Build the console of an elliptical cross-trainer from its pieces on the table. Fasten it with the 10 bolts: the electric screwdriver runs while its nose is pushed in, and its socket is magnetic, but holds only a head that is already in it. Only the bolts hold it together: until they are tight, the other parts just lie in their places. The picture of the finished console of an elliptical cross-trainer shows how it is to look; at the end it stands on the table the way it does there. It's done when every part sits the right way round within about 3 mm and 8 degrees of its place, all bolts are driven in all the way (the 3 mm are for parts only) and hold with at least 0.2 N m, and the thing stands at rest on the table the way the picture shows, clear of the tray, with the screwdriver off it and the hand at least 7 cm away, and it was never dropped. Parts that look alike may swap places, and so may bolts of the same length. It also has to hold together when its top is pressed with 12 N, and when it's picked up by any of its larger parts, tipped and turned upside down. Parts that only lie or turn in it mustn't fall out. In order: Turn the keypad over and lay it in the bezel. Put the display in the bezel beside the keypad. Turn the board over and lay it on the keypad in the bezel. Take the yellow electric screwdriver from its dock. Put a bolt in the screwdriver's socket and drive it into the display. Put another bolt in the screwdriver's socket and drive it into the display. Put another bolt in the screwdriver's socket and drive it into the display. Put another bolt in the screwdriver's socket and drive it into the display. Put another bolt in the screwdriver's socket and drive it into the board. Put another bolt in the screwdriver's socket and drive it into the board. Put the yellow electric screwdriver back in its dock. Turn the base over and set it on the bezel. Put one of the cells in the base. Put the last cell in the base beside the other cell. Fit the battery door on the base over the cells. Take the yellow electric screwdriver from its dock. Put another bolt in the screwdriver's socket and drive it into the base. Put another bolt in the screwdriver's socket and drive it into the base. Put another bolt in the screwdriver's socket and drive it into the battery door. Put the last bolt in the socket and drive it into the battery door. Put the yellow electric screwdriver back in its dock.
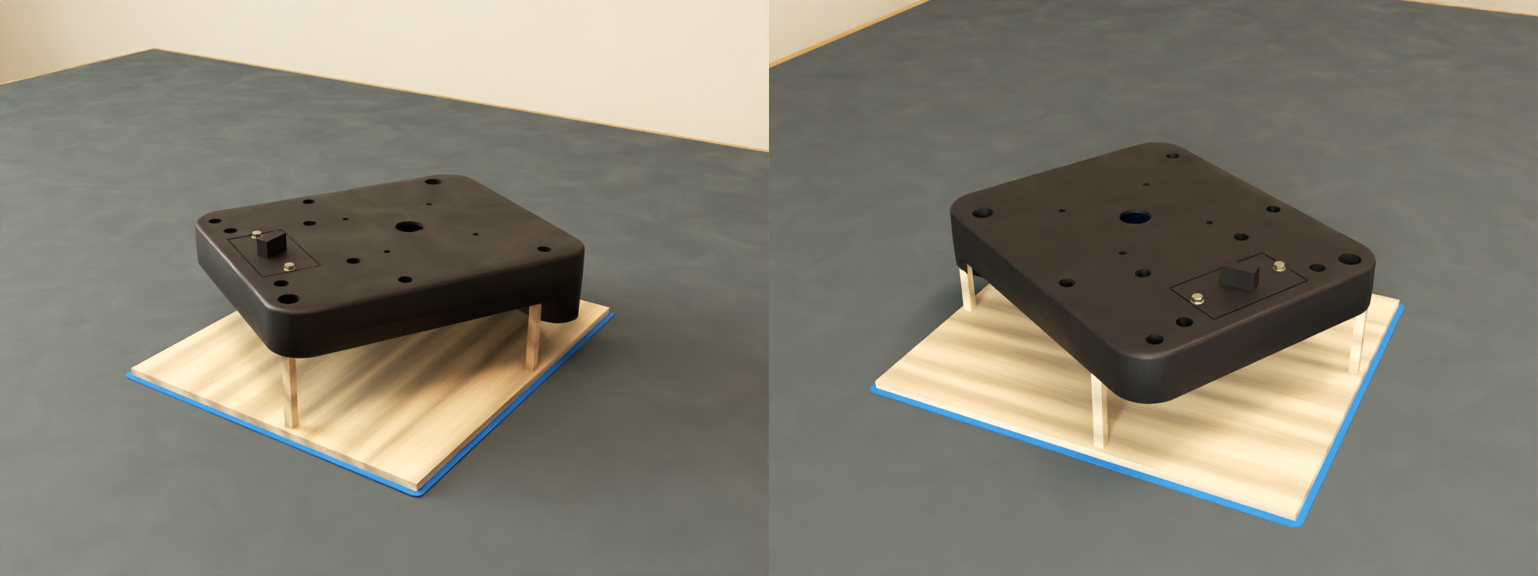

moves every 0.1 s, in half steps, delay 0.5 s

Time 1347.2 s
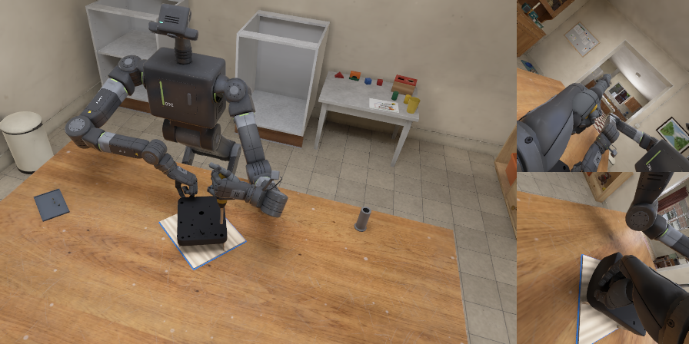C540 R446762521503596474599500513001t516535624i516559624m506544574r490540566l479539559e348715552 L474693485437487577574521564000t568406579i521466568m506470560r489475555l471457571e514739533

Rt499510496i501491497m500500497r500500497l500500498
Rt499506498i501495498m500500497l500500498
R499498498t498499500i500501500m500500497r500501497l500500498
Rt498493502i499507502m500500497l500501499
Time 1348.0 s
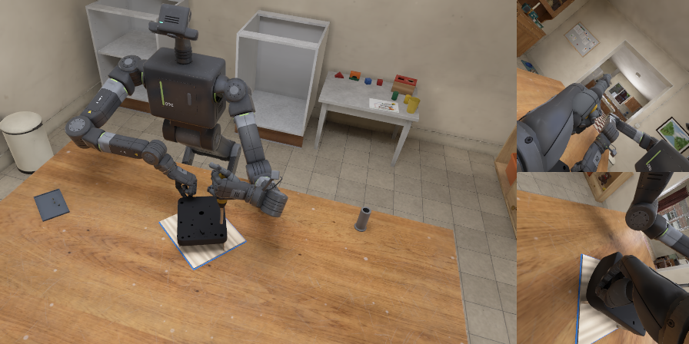C540 R446762520504596474599500513000t518542623i517553623m507544567r490541559l479540553e348715552 L474693485437487577574521564000t568406579i521466568m506470560r489475555l471457571e514739533

Rt498502499i499500500l500501498
Rt498500500i499502501
Rt498498500i499503501l500499500
Ri499504501m500500501r500499501l500499501
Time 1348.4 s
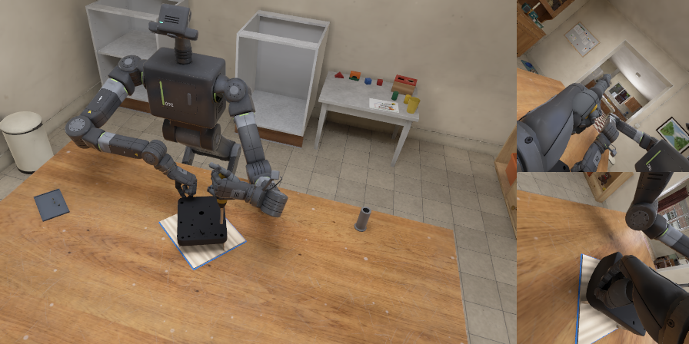C540 R446762520504596474599500514000t518539623i517554624m507544569r490541561l479540555e348715552 L474693485437487577574521564000t568406579i521466568m506470560r489475555l471457571e514739533

R499498496t498498501m500500502r500499502l501499502
Rm500500503r500499503l501500502
Rt498502499i500501500m500500501r500500501
R499498498t498501500m500500499r500500499l500500499
Rt498500500i499502501l500500499
Rt498502499i499500500
Rm500500498r499501499l500501499
Rt498500500i500502501
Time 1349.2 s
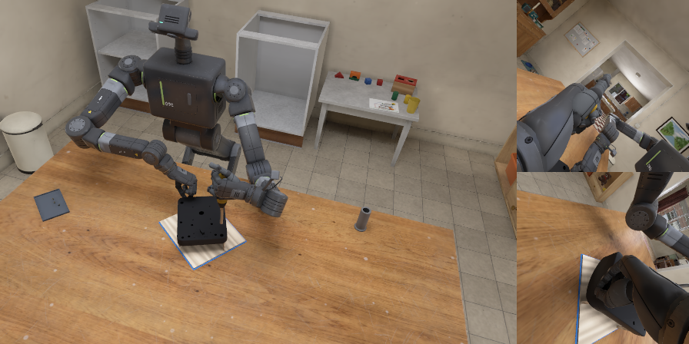C540 R446762520504596474599500513000t518540623i517554623m507544568r490541561l479540555e348715552 L474693485437487577574521564000t568406579i521466568m506470560r489475555l471457571e514739533

Rt498500500i500501501m500500499
Rt498501499i499500500r500500499
Rt498500500i499502500
Rt498499501i499503501
Rt498500500i500502500m500500501r500500501
Rt498502499i500499500m499500500r500501500
Rt498500500i500501501r500500499
Rt498501499i499500500m500500499r500500499
Rr500500499l500500499
Rt498500500i499502500
Rt498501500i500501500
Rt499505499i501497499
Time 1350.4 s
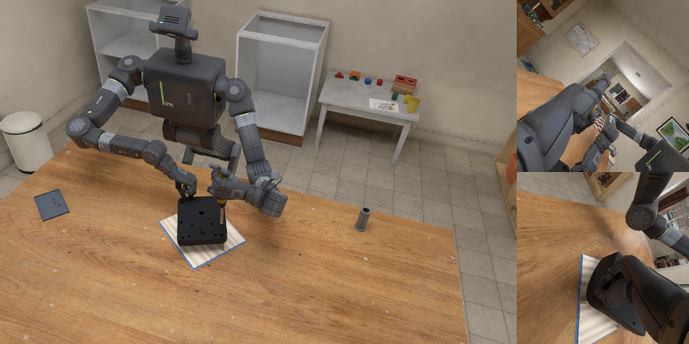C540 R446762520504596474599500514000t517540623i517554623m506544566r490542559l478541553e348715552 L474693485437487577574521564000t568406579i521466568m506470560r489475555l471457571e514739533

Rt499507498i501495499m500501498r500501499
Rr500501498l500501499
Rt498503499i500497499m500501498
Rt498500500i499500500
R499498496t497499500i499502500
Rt497498500i499503501m500499502r500499502l501499501
Rt498497500m500499503r500499503l501499502
Rm500499504r500499503l501499503
Rt498500501i500502501
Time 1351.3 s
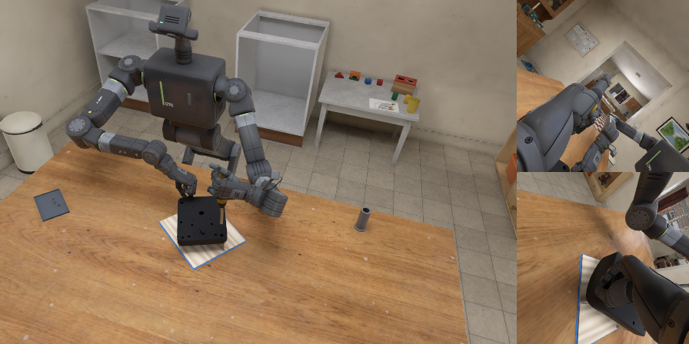C540 R446762520504596474599500514000t518541623i517553623m507545564r490543557l478542552e348715552 L474693485437487577574521564000t568406579i521466568m506470560r489475555l471457571e514739533

R498498494t498503500i500499500m500500501
Rt498504499i500498499m500500498r500501498l500500499
Rt497501499i499500500m500500497l500501498
Rt497500500i499502501m500500498
Rt497498500i499503501m500500501r500499501l501500500
Ri499504501m500500502r500499502l500499502
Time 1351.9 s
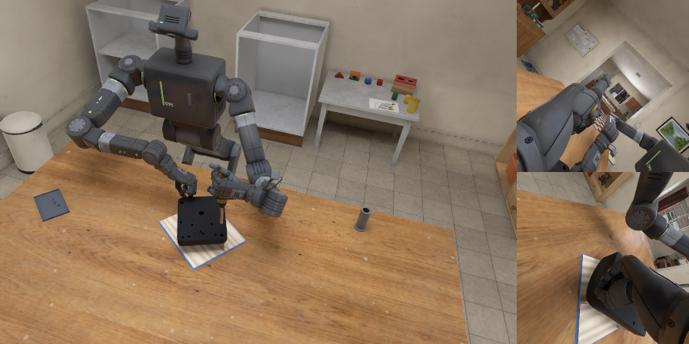C540 R446762520504596474599500514000t518540623i517553624m507544568r490542560l479540555e348715552 L474693485437487577574521564000t568406579i521466568m506470560r489475555l471457571e514739533

R498498494t498497500m500500503r500499503
Ri499505502m500500503l500499502
Rt498500500i499502501r500500502
Rt498504499i500498499m499500500r499500500
Rt498505499m500500497r500501497l500501498e507530510
Rt498504499
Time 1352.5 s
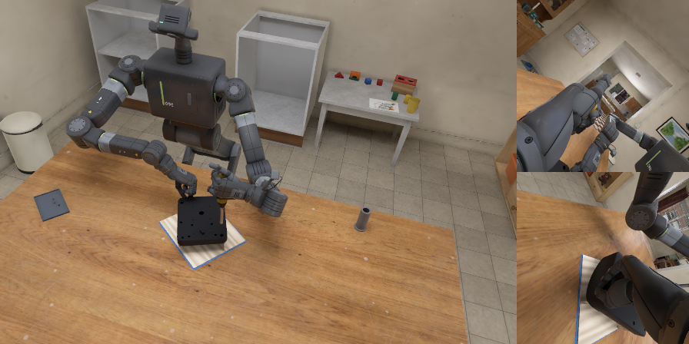C540 R446762520504596474599500514000t518539623i517553623m507544568r490541560l478540555e348715552 L474693485437487577574521564000t568406579i521466568m506470560r489475555l471457571e514739533

Rt498502499i500499500m500500497l501501498
Rm500500497r500501498l500501498
Rt498501500
R498498494i499501500m500500499
Rt497500500m500500501r500499500l501499501
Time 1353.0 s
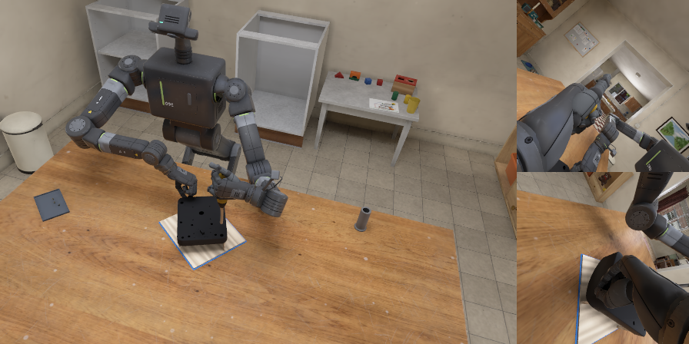C540 R446762520504596474599500514000t518540623i517553623m506544568r490542560l478540554e349719554 L474693485437487577574521564000t568406579i521466568m506470560r489475555l471457571e514739533

Rt497499500i499503501m500500502r500499501
Rt497498500m500500502r500499502l501499502
Ri499502501m500500502
Rt497500500l500500501
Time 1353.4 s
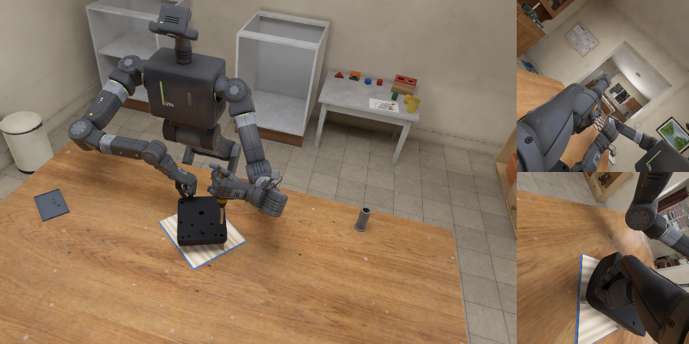C540 R446762520504596474599500514000t518540623i517553623m507544565r490542558l479541553e349719554 L474693485437487577574521564000t568406579i521466568m506470560r489475555l471457571e514739533

Rt498501500i500501500
Rm500500499
Rl500500499
Ri499501501
Rt497502499i499499500r500500499
Rm500500499r500501498l500501499
Rt498501500
Rt498500500i500502501
Rt497499500i499503501m500500501r500499501l500499501
Rt497498500i499504501m500500502r500499502l501499502
Rt497497501m500500503r500499503l501499503
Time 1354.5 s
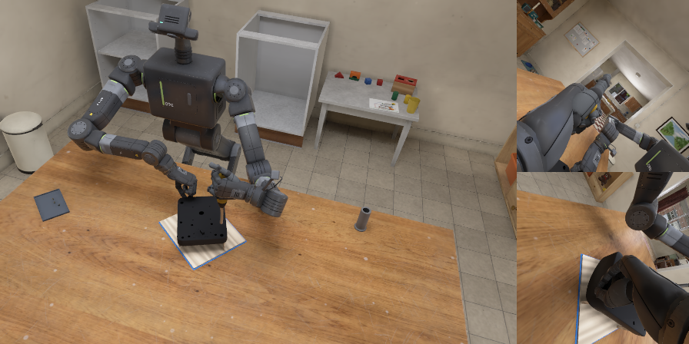C540 R446762520504596474599500514000t518540623i517553623m507544566r490542558l478541553e349719554 L474693485437487577574521564000t568406579i521466568m506470560r489475555l471457571e514739533

Rm500500503r500499503
Rt498501500i500501501
Rt498503499i500499500m500500499r500501499l500500499
Rt498502499m500500497r500501498l500501498
Rt497500500i499502501
Rt497499500i499503501m500500499
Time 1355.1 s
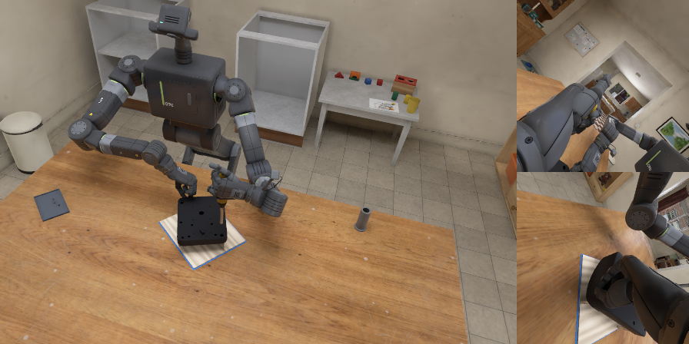C540 R446762520504596474599500514000t518540623i517553623m507544569r490541561l479540556e349719554 L474693485437487577574521564000t568406579i521466568m506470560r489475555l471457571e514739533

Rt497498500i499504501m500500502r500500501l500499501
Rt497498501l500499502
Rt497497501i498505501m500500503r500499502l500499502
Rt497499500i499503501
Rm500500501
Ri499502501m500500499
Rt498501500i500500501r499501499l500501499
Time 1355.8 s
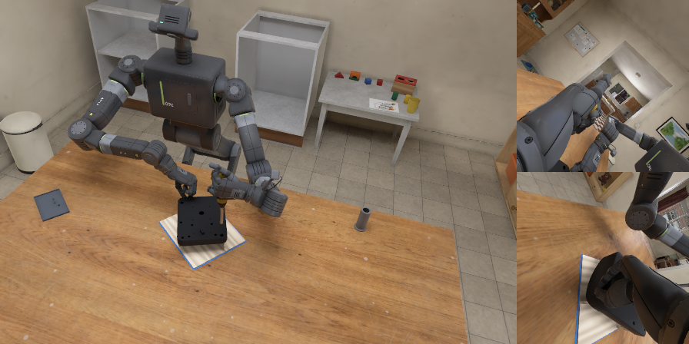C540 R446762520504596474599500514000t518539623i517553623m507544568r490541560l479540554e349719554 L474693485437487577574521564000t568406579i521466568m506470560r489475555l471457571e514739533

Rt498504499i500499500m500500497r499501498l500501498
Rt498503499m500500497r500500497
R498498494t497501500i499501500r500501497l500500498
Rt497499500i499503501r500501499l501500499
Ri499504501m500500501r500500501l501500501
Rt497498500m500500502r500499502
Rm500500503r500499503l500499502
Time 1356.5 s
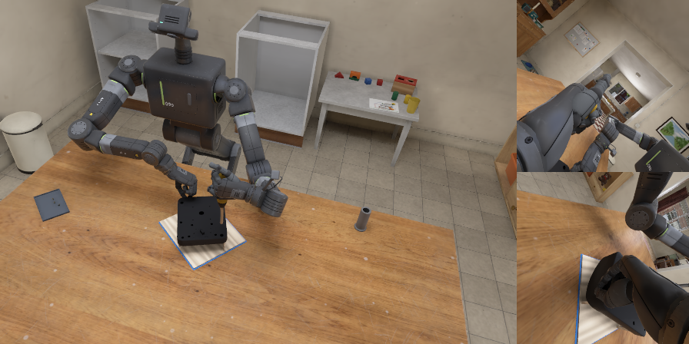C540 R446762520504596474599500514000t518540623i517553624m507544567r490541560l478541554e349719554 L474693485437487577574521564000t568406579i521466568m506470560r489475555l471457571e514739533

Rt497497501i498505502m500500503l500499502
Rt497500500i499502501
Rt498503499i499500500m500500499r500501499l500501499
Rt498502499i500501500m500500497r500501498
Rt498500500i499503501
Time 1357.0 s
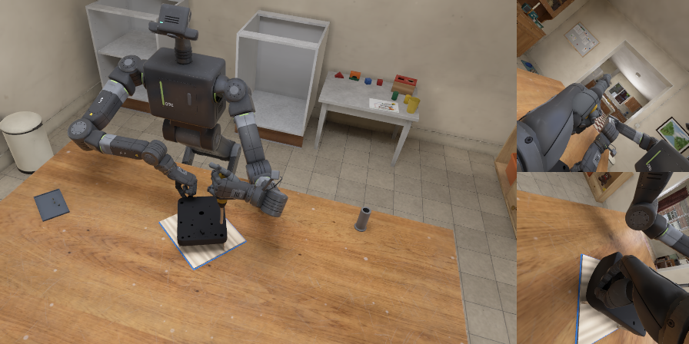C540 R446762520504596474599500514000t518539623i517553623m507544568r490541561l479540555e349719554 L474693485437487577574521564000t568406579i521466568m506470560r489475555l471457571e514739533

Rt498499500m499500500
Rt497500500i499502501
Rm500500501
R500498492t498499501i499503501
Ri499504501r500499501l501499501
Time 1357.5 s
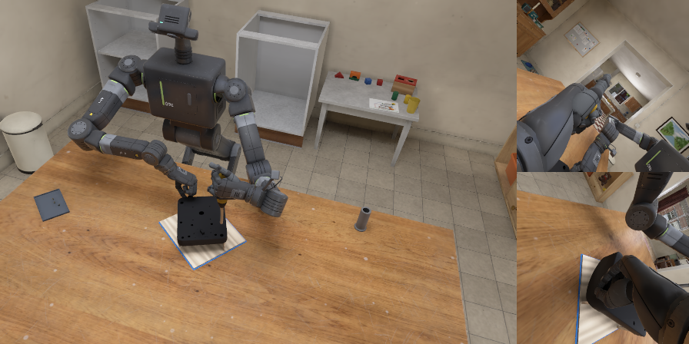C540 R446762520504596474599500514000t518539623i517553624m506544568r490542560l478541555e349719554 L474693485437487577574521564000t568406579i521466568m506470560r489475555l471457571e514739533

Rt498498500i499505501m500500501
Rt497498500m500500502r500499502l500499502
Rr500500502
Rt497500500i499503501
Rt498504499i500499500m500500499r500500499l500501499
R499496490t498507498i500496499m500500497r500500497l501501498
Rl501501498
R497498490t498504499i500499500m500500497r500500497l500501498
Rt497501500i499501501m500500497r500501497l500500498
Rt497499500i499503501r500501498l500500498
Rt497498500i499504501m499500500r500501500l501500500
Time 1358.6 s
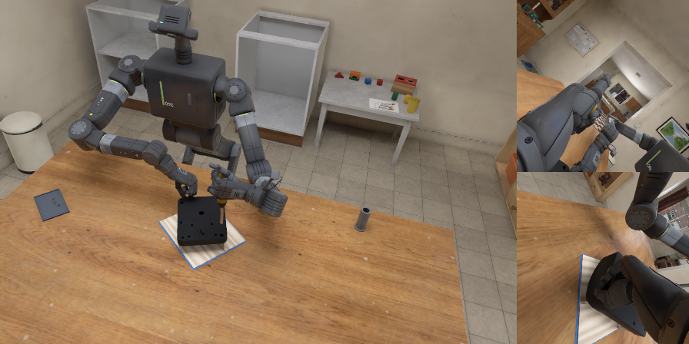C540 R446762520504597474599500514000t518539623i517552623m507544570r490541562l478540556e349719553 L474693485437487577574521564000t568406579i521466568m506470560r489475555l471457571e514739533

R497498490t497498500i499505501m500500502r500500502l500500501e507524508
Rt497497501m500500504r500499503l500499503
Rt497498501r500499503
Rt497501500i499502501
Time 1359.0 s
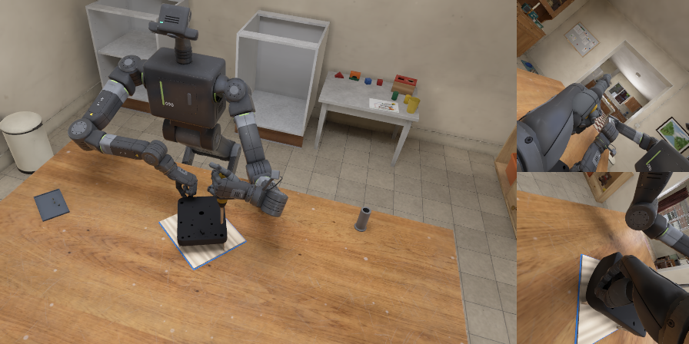C540 R446762520504597474599500514000t518540623i517552624m507544565r490541558l479541553e349719553 L474693485437487577574521564000t568406579i521466568m506470560r489475555l471457571e514739533

Rr500501500
Rt497500500i499502501m500500499l500501499
Rt497499500i499503501
Rt497498500i499504501m500499500
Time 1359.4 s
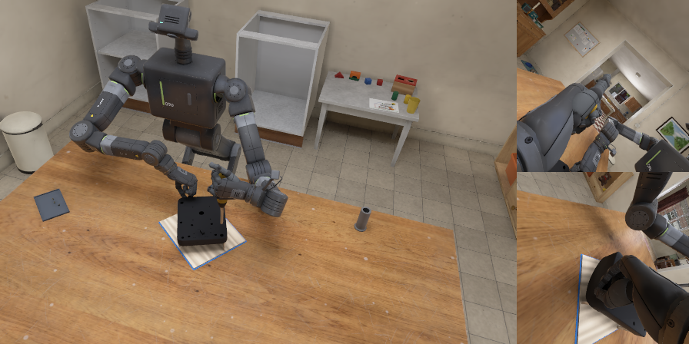C540 R446762520504597474599500514000t518539623i518553623m506544568r490541560l479540555e350722555 L474693485437487577574521564000t568406579i521466568m506470560r489475555l471457571e514739533

Rm500499501r500499501l501499501
Rt497498501i499505502m500500502
Rt497499500i499503501
Rt497502499i499501500m500500499r500500499
Rt497500500i499502501m500500498l500501499
hold
Rt497503499i499500500m500500498r499501498l500501498
Rt497502500i499502501m500500498
Rt497500500i499503501
Rt497499500i499504501m500500501
Rt497498500r500500501l500499501
Ri499505501m500500502r500499502l500499502
